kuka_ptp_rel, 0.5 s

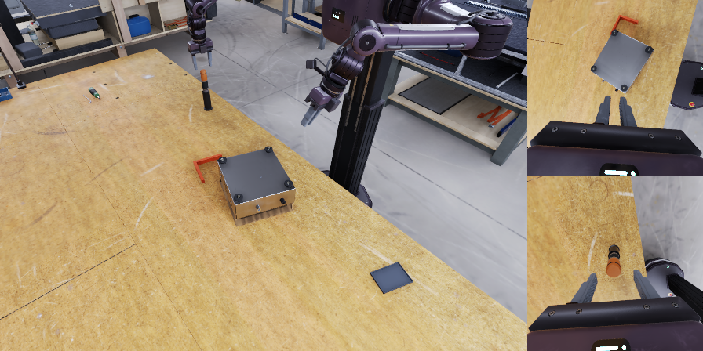R joints 102 74 -133 66 -62 15 4, 412 -611 1012, -1 0 -100, -99 17 1, 66. L joints 102 65 -101 111 -63 3 55, 520 214 1173, 30 -30 -91, -95 -16 -26, 15. Torso joints 912. Base. Camera 1143 771 1748, -45 -55 -70, -78 63 0

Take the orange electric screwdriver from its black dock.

R: PTP_REL {A1 -4.55, A2 -1.35, A3 1.87, A4 -1.95, A5 2.66, A6 0.78, A7 0.49}
R: GRIP(47.9)
L: PTP_REL {A1 0.22, A2 -0.06, A3 0.11, A4 -0.03, A5 -0.26, A6 0.19, A7 0.11}
SET_torso({t1 -2.1})
